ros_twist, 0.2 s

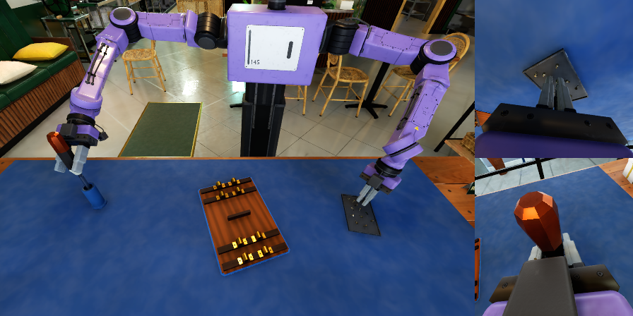R 600 -554 193, 86 6 -50, 7 -100 0, 36. L 500 341 37, 17 -19 -97, 73 68 0, 9. Base. Camera 989 -58 634, -74 -5 -68, -9 100 2

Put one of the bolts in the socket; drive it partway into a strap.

right_twist: {linear: {x: -0.007, y: 0.047, z: 0.108}, angular: {x: 0.00, y: 0.00, z: 0.00}}
right_gripper: {position: 0.026}
left_twist: {linear: {x: 0.000, y: 0.000, z: 0.000}, angular: {x: 0.00, y: 0.00, z: 0.00}}
left_gripper: {position: 0.010}
cmd_vel: {linear: {x: 0.000, y: 0.000}, angular: {z: 0.00}}
